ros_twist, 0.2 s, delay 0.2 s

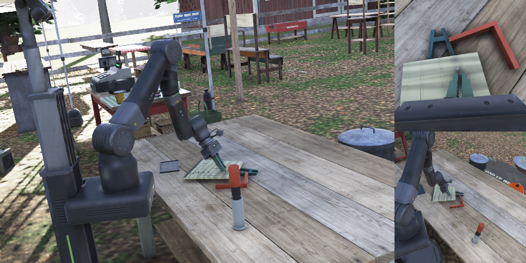R 458 292 42, 43 -20 -88, -42 -91 0, 6. Base. Camera 412 -1543 740, -3 96 -27, 99 -1 -11

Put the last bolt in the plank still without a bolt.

twist: {linear: {x: 0.000, y: 0.000, z: 0.000}, angular: {x: 0.00, y: 0.00, z: 0.00}}
gripper: {position: 0.006}
cmd_vel: {linear: {x: 0.000, y: 0.000}, angular: {z: 0.00}}
